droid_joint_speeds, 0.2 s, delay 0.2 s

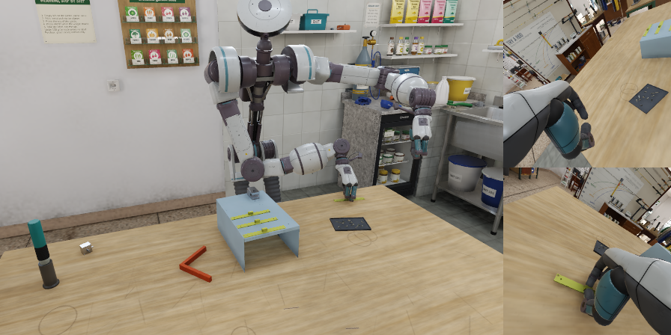R joints 30 -10 -72 92 -29 -105 83, 409 302 6, 4 -1 -100, 95 -32 4, 0, tips 24 46 132, 27 70 135, 9 56 79. L joints 51 82 -41 110 86 -51 -6, 617 451 273, 0 0 -100, -87 50 0, 1, tips 24 -43 133, 27 -74 135, 9 -54 92. Torso joints 530. Base. Camera 1628 -608 752, -88 31 -37, 33 94 -1

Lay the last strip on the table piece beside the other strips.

[0.07, 0.02, -0.08, 0.01, 0.09, -0.05, 0.08, 1.00, 0.000, 0.000, 0.000, 0.000, 0.000, 0.000, 0.000, 0.000, 0.000, -0.01, 0.02, 0.00, 0.01, 0.01, 0.02, 0.00, 0.99, 0.000, 0.000, 0.000, 0.000, 0.000, 0.000, 0.000, 0.000, 0.000, 0.002, 0.000, 0.000, 0.00]
